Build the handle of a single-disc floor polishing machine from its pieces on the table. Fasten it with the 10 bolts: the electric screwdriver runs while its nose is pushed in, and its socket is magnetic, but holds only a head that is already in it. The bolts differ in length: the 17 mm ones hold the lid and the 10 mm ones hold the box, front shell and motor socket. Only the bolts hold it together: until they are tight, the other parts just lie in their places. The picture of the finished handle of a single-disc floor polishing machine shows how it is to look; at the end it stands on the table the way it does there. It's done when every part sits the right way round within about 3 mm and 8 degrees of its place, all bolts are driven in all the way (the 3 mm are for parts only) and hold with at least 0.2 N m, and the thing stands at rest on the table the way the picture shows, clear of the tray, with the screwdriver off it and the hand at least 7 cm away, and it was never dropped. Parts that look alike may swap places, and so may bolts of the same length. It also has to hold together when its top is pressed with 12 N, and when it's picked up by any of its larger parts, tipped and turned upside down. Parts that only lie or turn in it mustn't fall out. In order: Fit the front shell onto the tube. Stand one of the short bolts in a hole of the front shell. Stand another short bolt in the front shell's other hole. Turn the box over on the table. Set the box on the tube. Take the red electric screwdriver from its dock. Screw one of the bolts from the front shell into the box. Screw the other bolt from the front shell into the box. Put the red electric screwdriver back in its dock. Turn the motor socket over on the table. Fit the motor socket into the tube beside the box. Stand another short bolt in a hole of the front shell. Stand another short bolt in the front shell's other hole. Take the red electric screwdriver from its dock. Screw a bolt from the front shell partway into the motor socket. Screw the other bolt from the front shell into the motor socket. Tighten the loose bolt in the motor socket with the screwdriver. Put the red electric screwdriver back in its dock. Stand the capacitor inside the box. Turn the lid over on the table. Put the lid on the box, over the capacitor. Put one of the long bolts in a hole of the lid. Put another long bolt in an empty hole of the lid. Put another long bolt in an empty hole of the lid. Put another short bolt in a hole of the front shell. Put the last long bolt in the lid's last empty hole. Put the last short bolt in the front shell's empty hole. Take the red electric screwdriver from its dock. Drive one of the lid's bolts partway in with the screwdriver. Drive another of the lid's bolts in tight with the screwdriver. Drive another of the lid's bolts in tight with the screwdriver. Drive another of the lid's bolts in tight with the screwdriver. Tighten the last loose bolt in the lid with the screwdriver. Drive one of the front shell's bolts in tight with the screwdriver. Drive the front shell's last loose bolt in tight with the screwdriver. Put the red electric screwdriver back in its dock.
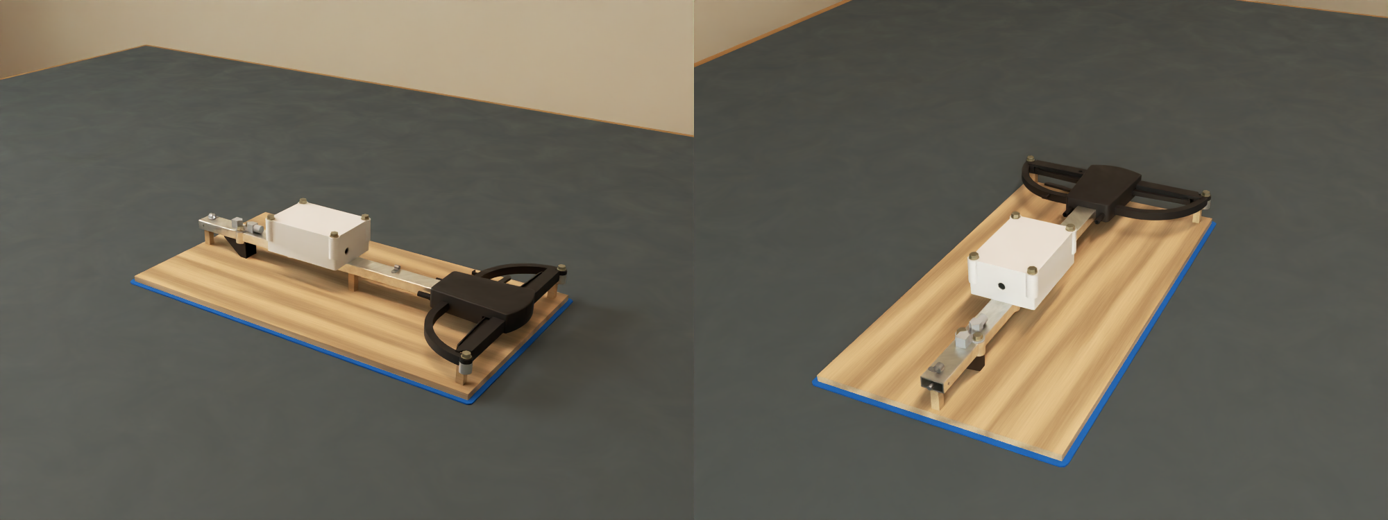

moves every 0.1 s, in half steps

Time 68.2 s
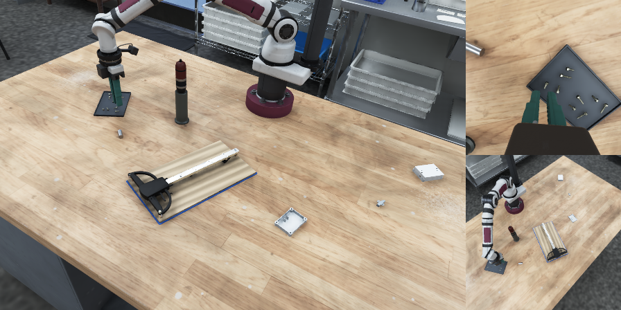C541 R419667496502600498438503579010

R485522532494522508500
R494524513
R499518503501502502500
hold
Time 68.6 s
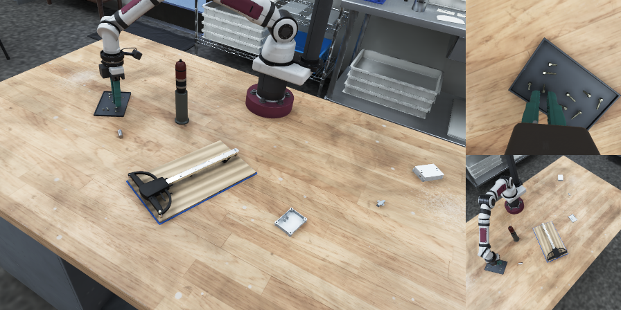C541 R417672500498600495446503584010

hold
hold
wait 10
R500502500
R500506500
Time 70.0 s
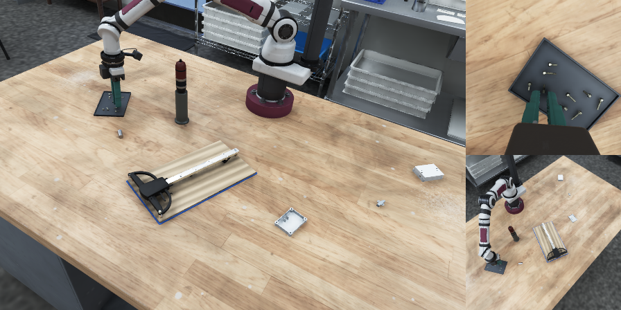C541 R417672500498600495446503584010

R500508500
R500510500
R500510500
R500510500500498500500
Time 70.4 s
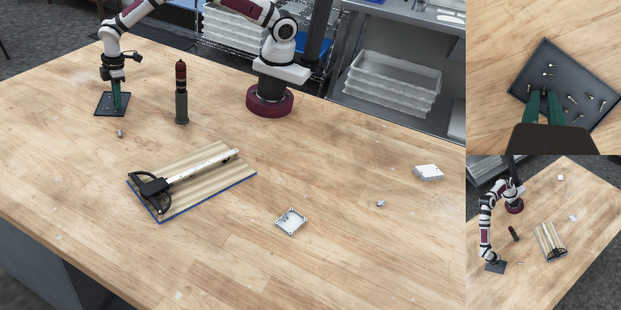C541 R417674500498600495446503584010

R500508500
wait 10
R502504499500500500496
hold
hold
